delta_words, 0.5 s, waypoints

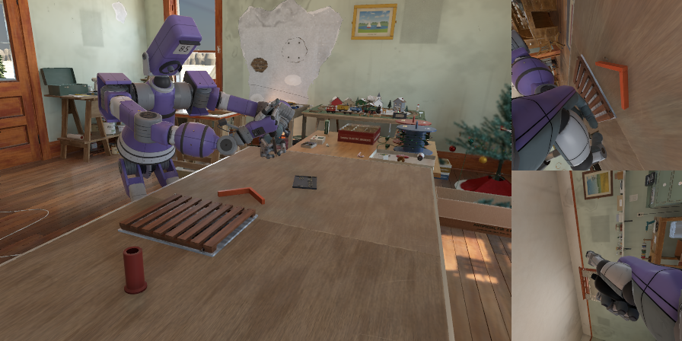R 71 135 1236, 42 -65 63, 81 -3 -58, 0, tips 67 95 79, 21 34 77, 5 30 66, -11 30 64. L 84 326 1253, 33 47 -82, 93 -29 21, 2, tips 18 -35 107, 18 -60 108, 7 -44 70, -10 -41 62. Base. Camera 1237, 1 29 96, 100 -2 0

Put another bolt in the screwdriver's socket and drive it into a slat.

R left 11 up 23 near 11 tipleft 1t497501500i500500496m500502497r500501499 L right 2 up 6 away 34 tipaway 2 ccw 5 tipleft 5 close 2t500494497i501507496m500500501r500501501 B500500500
